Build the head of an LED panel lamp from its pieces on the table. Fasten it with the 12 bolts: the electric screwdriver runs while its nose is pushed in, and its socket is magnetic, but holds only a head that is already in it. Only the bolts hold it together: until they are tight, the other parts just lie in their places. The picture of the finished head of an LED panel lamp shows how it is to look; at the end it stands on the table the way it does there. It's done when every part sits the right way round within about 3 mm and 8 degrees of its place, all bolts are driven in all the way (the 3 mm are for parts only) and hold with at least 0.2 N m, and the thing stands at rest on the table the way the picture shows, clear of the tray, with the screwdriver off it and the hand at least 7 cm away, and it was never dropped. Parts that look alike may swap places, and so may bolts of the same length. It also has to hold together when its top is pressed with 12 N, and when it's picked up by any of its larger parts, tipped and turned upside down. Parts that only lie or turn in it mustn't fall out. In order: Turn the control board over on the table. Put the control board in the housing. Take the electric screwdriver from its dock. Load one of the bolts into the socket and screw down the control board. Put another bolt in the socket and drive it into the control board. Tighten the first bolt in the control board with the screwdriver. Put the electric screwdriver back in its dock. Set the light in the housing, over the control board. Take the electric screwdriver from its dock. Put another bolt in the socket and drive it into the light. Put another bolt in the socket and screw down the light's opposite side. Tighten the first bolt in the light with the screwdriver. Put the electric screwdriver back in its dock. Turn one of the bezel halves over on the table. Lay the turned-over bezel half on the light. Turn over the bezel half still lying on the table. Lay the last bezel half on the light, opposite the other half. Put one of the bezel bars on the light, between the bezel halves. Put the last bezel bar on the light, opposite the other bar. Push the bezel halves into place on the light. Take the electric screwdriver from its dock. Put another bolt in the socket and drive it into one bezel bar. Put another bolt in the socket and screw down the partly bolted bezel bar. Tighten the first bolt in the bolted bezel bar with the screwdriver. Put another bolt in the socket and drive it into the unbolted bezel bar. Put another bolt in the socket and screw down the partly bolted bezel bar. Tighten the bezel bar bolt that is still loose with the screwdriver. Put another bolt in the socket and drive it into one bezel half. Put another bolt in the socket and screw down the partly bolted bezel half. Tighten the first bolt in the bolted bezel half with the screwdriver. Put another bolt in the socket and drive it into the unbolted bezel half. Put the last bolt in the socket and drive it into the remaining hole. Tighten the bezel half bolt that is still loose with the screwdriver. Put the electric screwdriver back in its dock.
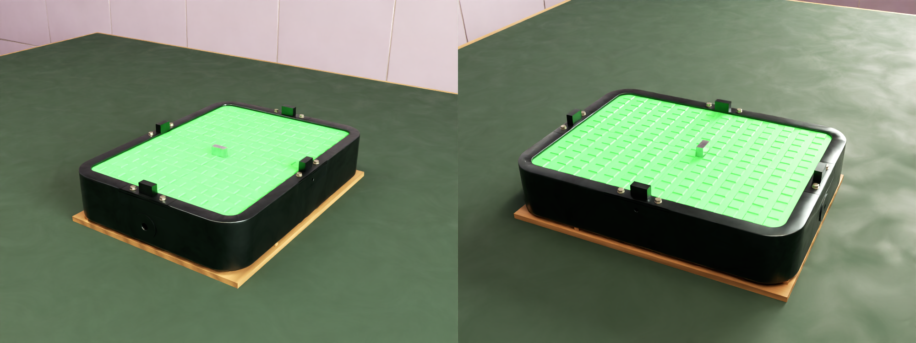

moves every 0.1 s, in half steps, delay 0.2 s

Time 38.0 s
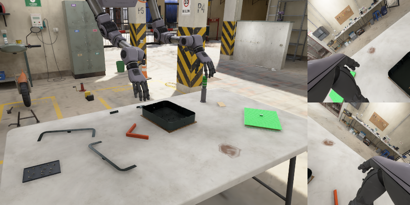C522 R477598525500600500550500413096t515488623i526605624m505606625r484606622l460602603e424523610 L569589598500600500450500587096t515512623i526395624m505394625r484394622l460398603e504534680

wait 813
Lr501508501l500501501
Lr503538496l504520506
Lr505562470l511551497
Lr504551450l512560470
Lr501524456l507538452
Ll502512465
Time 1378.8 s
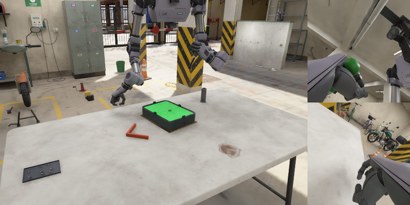C522 R429650613501600500401501488002t516535607i522559608m505544565r488542557l472539552e452562688 L553547628415481550519577561004t515480627i519465617m505456578r489460576l473463573e583559694

Rt500502500i500498500
Rt500503500i500498500
Rt499498501i500501502m500499508r500498508l500498506
Rm500499509l500498507
hold
Rm500500503r500500503
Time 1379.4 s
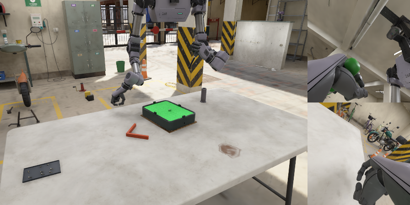C522 R429650613501600500401501488000t516536608i522557609m505543569r489540562l473538556e452562688 L553547628415481550519576562004t515480627i519465617m505456578r489460576l473463573e583559694

Lt501496500
hold
B501497501
Lt500496500 B504491503
B507484505
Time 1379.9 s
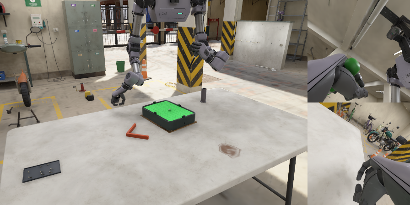C522 R429650613501600500401501488001t515534608i522558610m505543574r489540566l473537559e452562688 L553547628415481550519576562004t516480627i519465617m505456578r489460576l473463573e583559694

B510478506
L498498500498500500500 B513473508
B516467510
B519461512
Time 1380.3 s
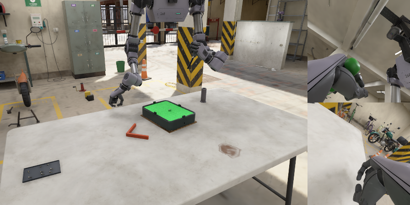C522 R425650607501600500401501487001t515534608i522558610m505543574r489540566l473537559e446562680 L548548623415481548518576562004t516480627i519465617m505456578r489460576l473463573e576559688

B521456513
B523451515
B525448516
B527444517
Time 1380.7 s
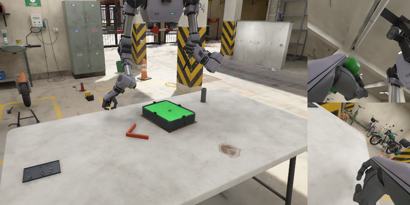C522 R415650590501600500401501483001t515534608i522558610m505543574r489540566l473537559e432562663 L538547611413481545516577562005t516480627i519465617m505456578r489460576l473463573e562559677

Lt499496500 B528441517
B530438519
B531436520
B532435520
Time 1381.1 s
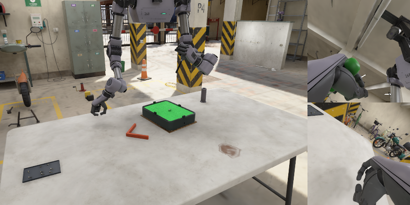C522 R402650566501600500402501478001t515534608i522558610m505543574r489540566l473537559e415562639 L524547593411481541513577563005t515480627i519465617m505456578r489460576l473463573e544559659

B532434520
B532433520
B531434520
B532434520
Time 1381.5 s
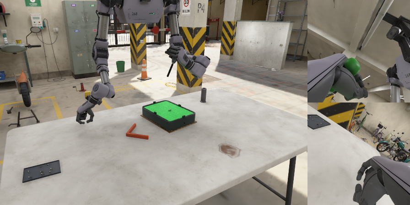C522 R389650537501600500404501472001t515534608i522558610m505543574r489540566l473537559e397562611 L508547571408481535509577564005t515480627i519465617m505456578r489460576l473463573e525559639

B531436519
B530439518
B529440518
B527444517
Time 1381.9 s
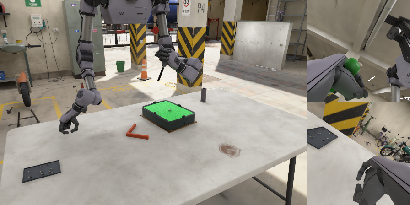C522 R377650508501600500406501467001t515534608i522558610m505543574r489540566l473537559e382562583 L495547549406481530505577564005t515480627i519465617m505456578r489460576l473463573e508559618

Lt501495500 B525447516
B523452515
B521456514
Lt500496500 B518462512
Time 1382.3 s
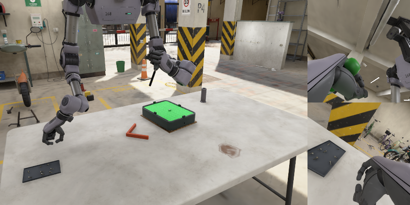C522 R369650483501600500408501462001t515534608i522558610m505543574r489540566l473537559e370562559 L484547530405481525502577564005t515480627i519465617m505456578r489460576l473463573e494559600

B516467510
B513473508
B510478506
B507485504
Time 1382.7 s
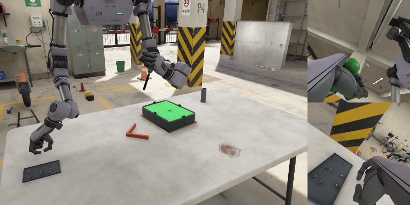C522 R364650466501600500409501459001t515534608i522558610m505543574r489540566l473537559e363562543 L478547516404481522500577564005t516480627i519465617m505456578r489460576l473463573e486559588

B504491503
hold
hold
hold
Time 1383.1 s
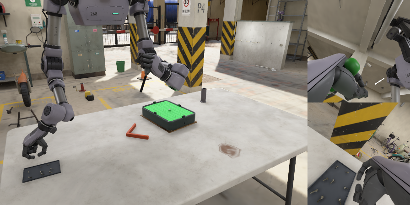C522 R363650459501600500409501458001t515534608i522558610m505543574r489540566l473537559e361562538 L475547511404481521499577564005t516480627i519465617m505456578r489460576l473463573e483559584

hold
hold
hold
hold
hold
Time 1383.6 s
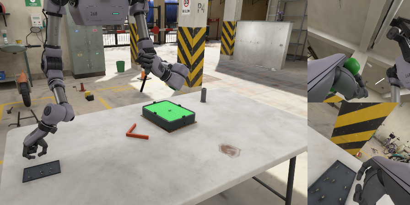C522 R363650460501600500409501458001t515534608i522558610m505543574r489540566l473537559e361562538 L475547512404481521499577564005t516481627i519465617m505456578r489460576l473463573e484559584

hold
hold
Lt499496500
hold
hold
Lt500495500
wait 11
Lt501495500
hold
hold
hold
hold
hold
R500502498
R505510497
R507518496 Lt500495500
R510524494
R510526492500498500500
R508524494
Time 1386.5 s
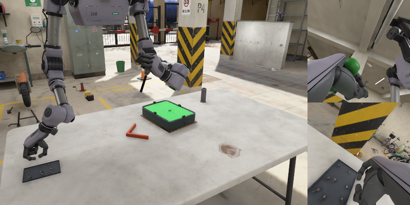C522 R364653459501600500409501458001t515534608i522558610m505543574r489540566l473537559e364562536 L475547512404481521499577564005t516481627i519465617m505456578r489460576l473463573e484559584

R505518497
R502508499
hold
hold
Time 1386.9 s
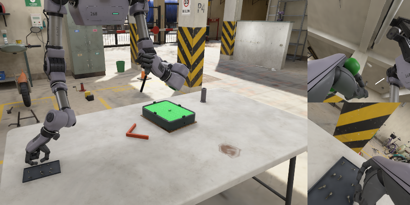C522 R365657458501600500410501457001t515534608i522558610m505543574r489540566l473537559e367563533 L475547512404481521499577564005t516481627i519465617m505456578r489460576l473463573e484559584

hold
hold
Li500499500
hold
hold
Li500501500
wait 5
R500504500
R500508500
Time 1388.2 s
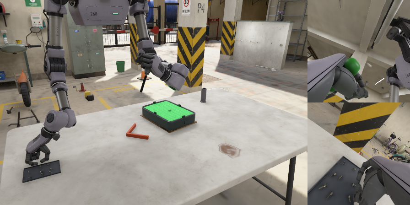C522 R365657458501600500410501457001t515534608i522558610m505543574r489540566l473537559e367563533 L475547512404481521499577564006t516481627i519465617m505456578r489460576l473463573e484559584

R502512500
R502516500
R500516500
R500512500
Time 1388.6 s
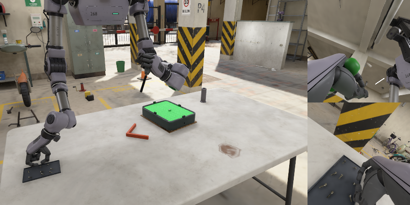C522 R365660458501600500410501457001t515534608i522558610m505543574r489540566l473537559e369563532 L475547512404481521499577564006t516481627i519465617m505456578r489460576l473463573e484559584

R500508500
hold
hold
hold
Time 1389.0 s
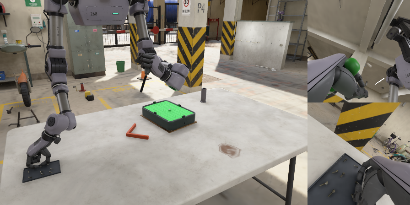C522 R365662458501600500410501457002t515534608i522558609m505543574r489540566l473537559e370563530 L475547512404481521499577564006t516481627i519465617m505456578r489460576l473463573e484559584

hold
Ri500501500
hold
hold
hold
hold
R500502500
Lt499495499
R500502500
hold
Lt500497500i500501499
hold
hold
hold
Rt500501501
Ri500500501
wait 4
Rt500499500
hold
hold
Ri500501500
Ri500499500
Rt500504500i500496500
Ri500495500
Rt500504500i500495500
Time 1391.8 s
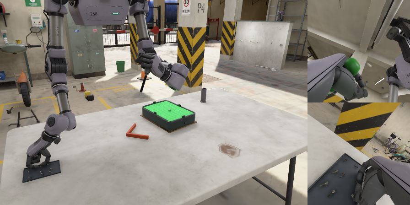C522 R365662458501600500410501457000t515535608i522557609m505543574r489540566l473537559e370563530 L475547512404481521499577564004t515480626i519466616m505456578r489460576l473463573e484559584

Rt500503500i500495500
Rt500503500
Rt500499500i500500499
Rt501501499i500498498m500500498r500500498l500500499 Lt501496500
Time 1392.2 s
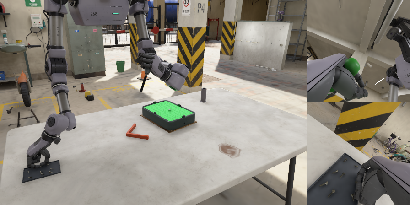C522 R365662458501600500410501457000t515539608i521551610m505543574r489540566l473537559e370563530 L475547512404481521499577564004t515480626i519466616m505456578r489460576l473463573e484559584

Rt501503498i500496497m500500497r500500497l500500497
Rm500500497r500500497
Rm500500497r500500497l500500498 Lt500497500
Rm500500497r500500497l500500498
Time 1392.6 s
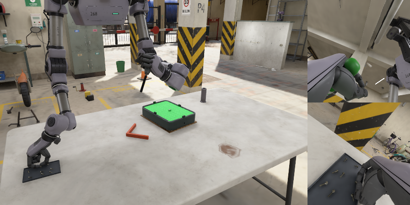C522 R365662458501600500410501457000t515539608i521551609m505543572r489540564l473537557e370563530 L475547512404481521499577564004t516479626i519466616m505456578r489460576l473463573e484559584

Rm500500497r500500497l500500498 Li500500501
Rm500500497r500500497l500500498
Rm500500497r500501497l500501498 Li500501500
Rm500500497r500501497l500501498 Li500502498
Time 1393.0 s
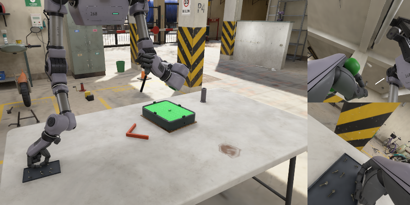C522 R365662458501600500410501457000t515539608i521551609m505543568r489540560l473537555e370563530 L475547512404481521499577564004t516479626i519465617m505456578r489460576l473463573e484559584

Rm500500497l500501498
Rm500501498r500501498 Li500501499
R500498500m500501498l500501499 Li500499501
R500494498m500501499r500502499l500501499
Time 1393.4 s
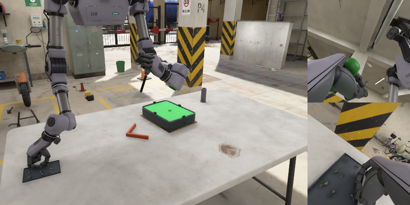C522 R365662458501600500410501457000t515539608i521551609m505544564r488541557l473539552e370563530 L475547512404481521499577564004t516479626i519466616m505456578r489460576l473463573e484559584

R500488498t501504499l500501499
R500484500t501503499i500497498r500500501l500501500 Lt499497500i500501499
R500480500m500500501l500500501 Li500502499
R500480500t501502499m500500502r500499502
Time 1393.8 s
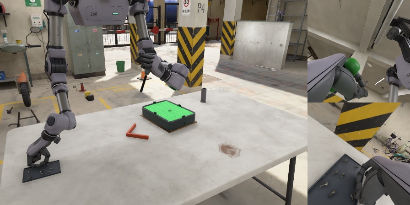C522 R365660458501600500410501457000t515540607i521551609m505545563r488543556l472540551e369563532 L475547512404481521499577564004t516480626i519465617m505456578r489460576l473463573e484559584

R500482500i500496498 Lt500496500
R500488500l500500501 Li500500499
R500494500
Rt501503499
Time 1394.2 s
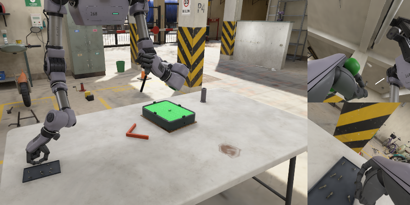C522 R365656458501600500410501457000t515540607i521550609m505545565r488542558l472540552e366562534 L475547512404481521499577564004t515480627i519466617m505456578r489460576l473463573e484559584

Li500500501
hold
hold
Li500502499
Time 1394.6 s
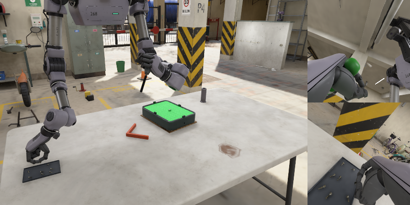C522 R365656458501600500410501457000t515540607i521550609m505545565r488542558l472540553e366562534 L475547512404481521499577564004t515480627i519465617m505456578r489460576l473463573e484559584

Li500502498
hold
hold
Li500499501
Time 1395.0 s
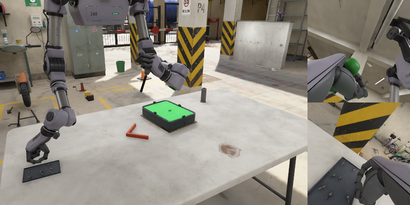C522 R365656458501600500410501457000t515540607i521550609m505545565r488542558l472540553e366562534 L475547512404481521499577564004t515480627i519466616m505456578r489460576l473463573e484559584

hold
hold
Li500501499
hold
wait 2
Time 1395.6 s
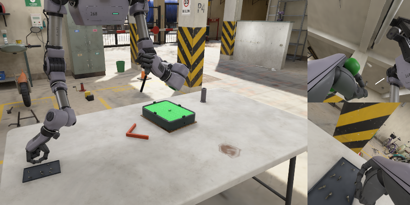C522 R365656458501600500410501457000t516540607i521550609m505545565r488542558l472540553e366562534 L475547512404481521499577564004t515480627i519466616m505456578r489460576l473463573e484559584

R500498498 Li500500501
R502492499
R506484499500498498500 Li500501500
R516474502499492494500 L499498498i500502498
R526468502499488487500 L499498496499500498500
R541464500498482481500 L498496493t501496500i500501499
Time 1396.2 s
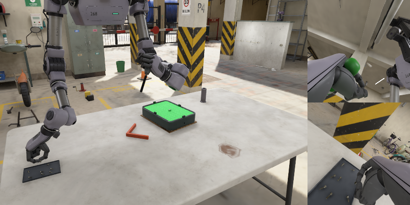C522 R366653458502600500410502456000t516540607i521550609m505545565r488542558l472540553e364562536 L475547512404481521499577564004t515480627i519465617m505456578r489460576l473463573e483559584

R554464499497476479500 L498496493497498497500i500499501
R558462498497472477500 L498496491
R559462496498472475500 L498498493t500496500
R559462494498472475500 L498498491497498497500i500501499
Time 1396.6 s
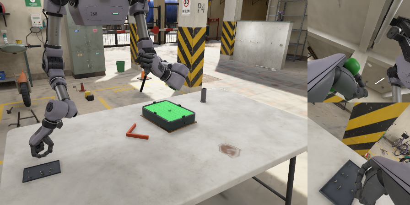C522 R376646458515599500419512443000t516540607i521550609m505545565r488542558l472540553e360562543 L475547510404482520499577563004t516480627i519465617m505456578r489460576l473463573e483559583

R561462496498472475500 L498498491i500502499
R563462497498472473500 L498496493i500501499
R561462496498472473500 L496498493499500498500
R559462496498472475500 L496498493497498497500
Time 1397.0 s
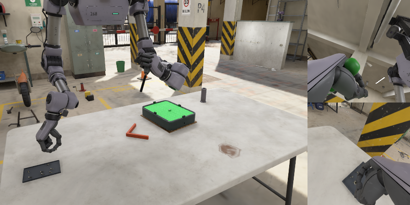C522 R390637457533594503436524427000t516540607i521550609m505545565r488542558l472540553e357561546 L475547509403483520499578562004t516480627i519466617m505456578r489460576l473463573e483558581

R559462496498472475500 L498496493i500500501
R561464494498472475500 L499496494
R561464494498472475500 L498496491497500497500i500501500
R561462494498472473500 L498496491497498497500i500502498
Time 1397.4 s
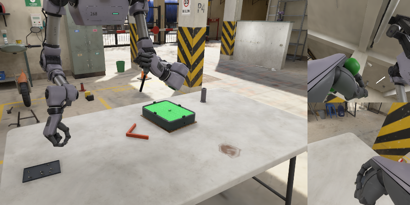C522 R403629457548587510458533416000t516540607i521550609m505545565r488542558l472540553e355560545 L474546507403484519499579561005t516480627i519465617m505456578r489460576l473463573e483558580

R561460494498470473500 L496496491
R561460496498470475500 L496498493499498498500
R563462497498472475500t501503499 L498498493497498497500i500499501
R563462495498472473500t501504499i500496498l500500499 L499498494
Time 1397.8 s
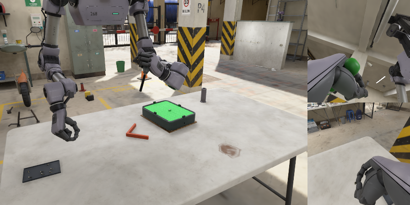C522 R417620456560577519483536408000t516540607i521550609m505545565r488542558l472540553e355560541 L473546506403485518499580560004t516480627i519466616m505456578r489460576l473463573e483558578

R563462495498472473500m500500499r500500499 L498498493497500497500
R562464492498472475500m500500498l500500499 L496496491i500502499
R560466492500472475500t501504498i500495497r500501498 L498496491497498497500
R559466494500472475500l500501499 L499496494
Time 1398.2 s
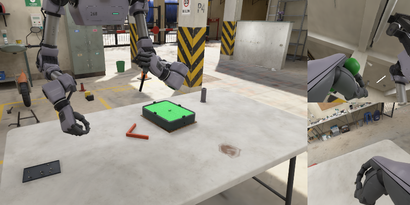C522 R430612455569566531509535407000t516541608i521550609m505545564r488542557l472540552e356560535 L472546504403487518500581559005t516480627i519465617m505456578r489460576l473463573e483557577

R559464496498472475500 L499496494t499496500i500501499
R561464496498472475500 L498496493499500498500
R563464495498472475500 L496498491497498497500
R564462493498472475500 L496498491i500499500
